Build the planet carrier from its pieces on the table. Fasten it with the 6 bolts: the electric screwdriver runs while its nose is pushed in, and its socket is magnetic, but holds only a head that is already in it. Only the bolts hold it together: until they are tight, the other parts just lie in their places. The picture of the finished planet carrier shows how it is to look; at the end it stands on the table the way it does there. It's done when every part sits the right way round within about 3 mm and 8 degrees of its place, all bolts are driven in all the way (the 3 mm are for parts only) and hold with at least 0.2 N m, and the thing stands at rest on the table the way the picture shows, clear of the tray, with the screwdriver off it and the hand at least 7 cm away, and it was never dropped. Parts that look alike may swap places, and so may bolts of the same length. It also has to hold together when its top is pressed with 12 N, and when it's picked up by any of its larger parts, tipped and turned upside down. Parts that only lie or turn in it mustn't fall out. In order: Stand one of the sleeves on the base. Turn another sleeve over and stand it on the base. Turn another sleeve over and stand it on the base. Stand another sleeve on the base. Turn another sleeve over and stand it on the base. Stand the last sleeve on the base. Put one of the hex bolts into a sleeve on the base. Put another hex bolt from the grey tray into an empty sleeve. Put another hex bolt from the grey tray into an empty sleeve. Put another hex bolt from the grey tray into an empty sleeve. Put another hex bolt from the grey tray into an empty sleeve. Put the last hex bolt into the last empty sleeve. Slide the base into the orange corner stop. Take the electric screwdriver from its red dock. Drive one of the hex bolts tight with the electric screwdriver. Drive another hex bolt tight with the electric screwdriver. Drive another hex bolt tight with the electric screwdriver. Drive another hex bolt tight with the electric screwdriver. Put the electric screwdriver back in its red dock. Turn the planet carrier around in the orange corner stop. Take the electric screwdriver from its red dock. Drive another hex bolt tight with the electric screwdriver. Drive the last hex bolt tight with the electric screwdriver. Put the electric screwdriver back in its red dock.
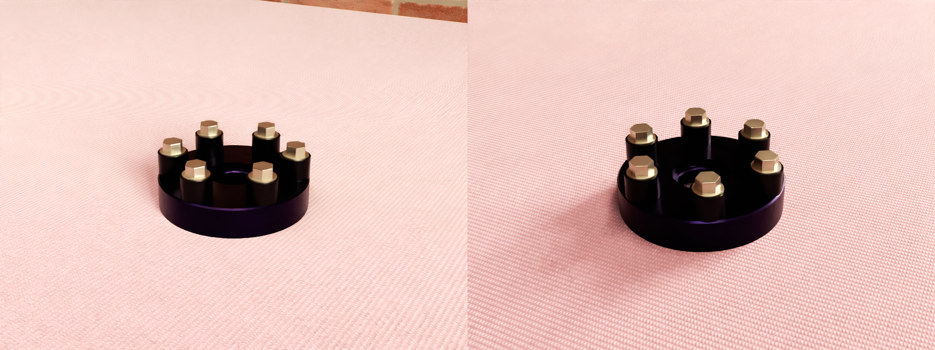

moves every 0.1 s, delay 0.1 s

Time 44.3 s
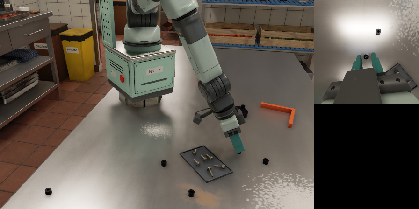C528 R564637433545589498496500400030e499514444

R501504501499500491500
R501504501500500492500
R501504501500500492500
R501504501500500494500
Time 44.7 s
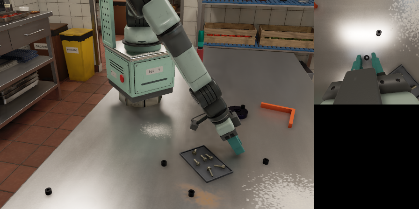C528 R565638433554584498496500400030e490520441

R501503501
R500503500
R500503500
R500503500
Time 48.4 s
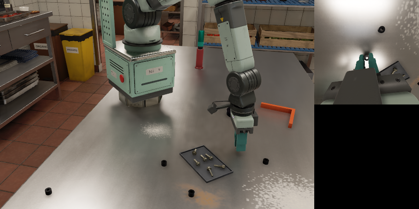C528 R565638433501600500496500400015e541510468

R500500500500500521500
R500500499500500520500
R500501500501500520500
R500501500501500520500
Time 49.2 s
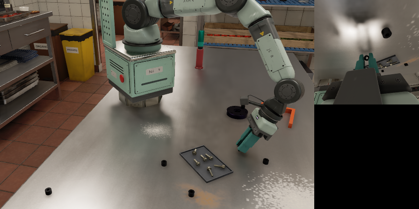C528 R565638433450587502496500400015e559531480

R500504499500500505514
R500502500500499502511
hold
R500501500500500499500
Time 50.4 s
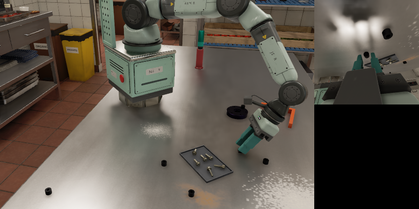C528 R565638433448586501497500400026e560532480

R500500500499500482500
R500500500500500481500
R500499500500500481500
R500499500499500480500
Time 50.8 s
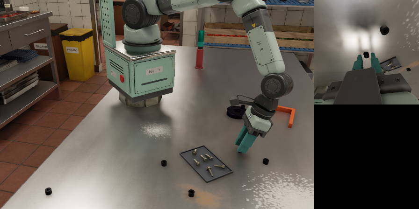C528 R565638433471596501497500400026e553519476

R500500500499500480500
R500500500500500481500
R499500500500500481500
R500500500499500480500
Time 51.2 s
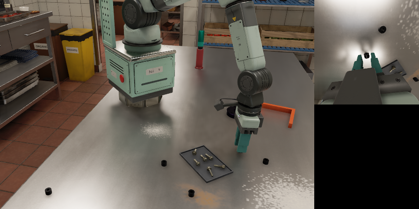C528 R565638433499600500497500400026e541509468

R500500500499500480500
R499500500500500480500
R499500500500500481500
R500500500500500481500
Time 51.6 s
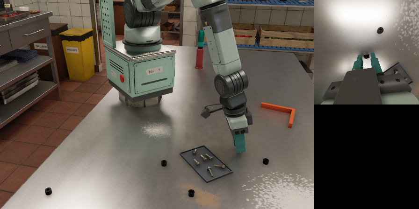C528 R565638433530595499496500400026e513509450

R501500500500500481500
R500500500500500483500
R500500500500500487500
R500500500500500491500
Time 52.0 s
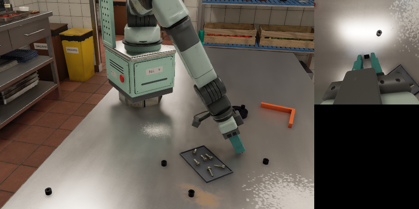C528 R565637433552585498496500400026e488520441

hold
R500501501500500498500
hold
R500500500500500500500
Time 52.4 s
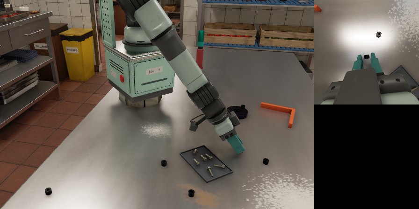C528 R565637433557582498496500400026e484523440

hold
hold
hold
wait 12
R501502500
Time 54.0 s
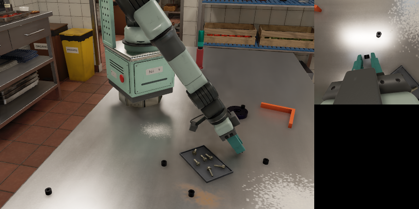C528 R565637433557582498496500400026e484523440

R502504500
R502505500
R501505500
R500504500
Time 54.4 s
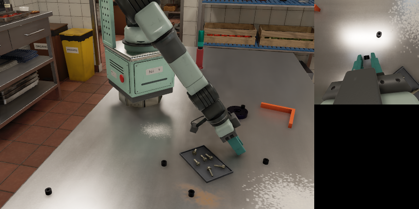C528 R566639433557582498496500400026e485525439

R500503500
R500503500
R500500500
hold
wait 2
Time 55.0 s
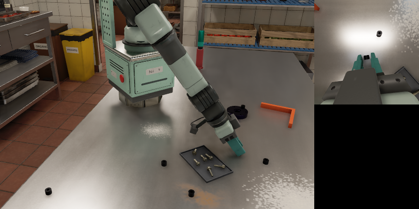C528 R566640433557582498496500400026e485525439

hold
hold
R500500500500500500474
hold
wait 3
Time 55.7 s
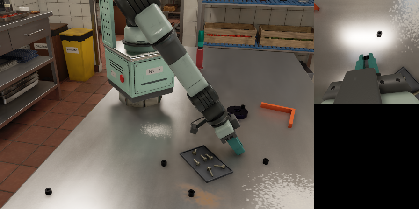C528 R566640433557582498496500400015e485525439

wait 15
R500499499
R500494500
R500486500
R500477501
R501471502500500501500
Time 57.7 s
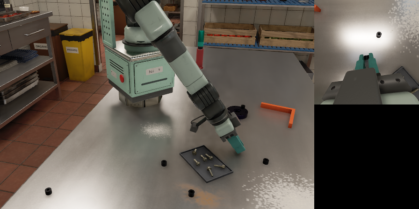C528 R566636433557582498496500400015e485520441

R502478506500501503500
R504490511501503506500
R506497518501505511500
R508498524501506515500
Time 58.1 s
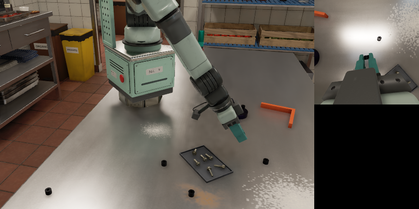C528 R566629435554584497494500400015e490511444

R509497528502507518500
R509497528502508518500
R511497528502508518500
R512497530503508518500
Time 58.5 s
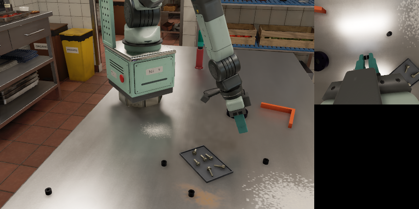C528 R570628446533594495484500401015e519498460

R511497530504507518500
R511497531505507518500
R511496530505508518500
R511496530505508518500
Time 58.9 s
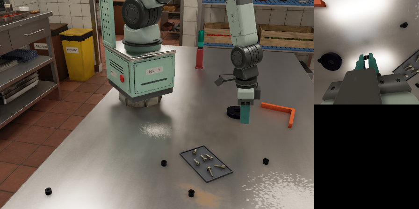C528 R575626461504600499472501404015e550496492

R510497529505507518500
R510498530506507517500
R510498530507508517500
R510498530508508517500
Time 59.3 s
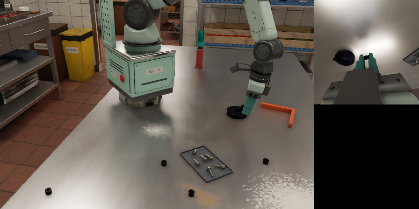C528 R579625472483598507463500407015e559501504

R510498530508508517500
R509497529508508516500
R509498529509507515500
R508501527509507513500
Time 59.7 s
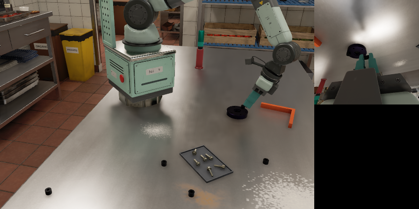C528 R584623485459588522451499413015e567513509

R506508521507506511500
R505514514505504508500
R503519508503502504500
R501521503
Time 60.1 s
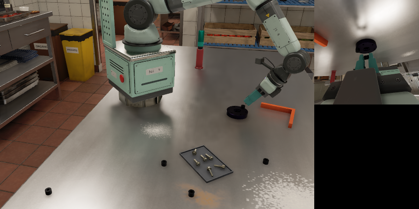C528 R586626493449580533445499416015e569522508

R500516501
R500509500
R501503499
hold
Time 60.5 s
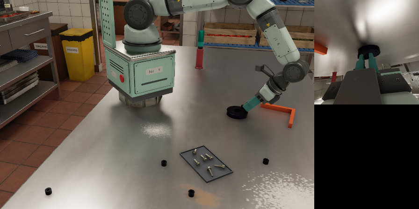C528 R586633494449579534445500417015e571528507

R500500500
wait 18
R500501500
R500503500
R499505500
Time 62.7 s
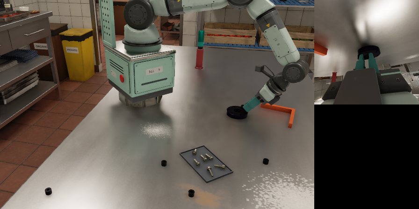C528 R586633494449579533445500417015e571528507

R499505500
R500504500
R501503500
hold
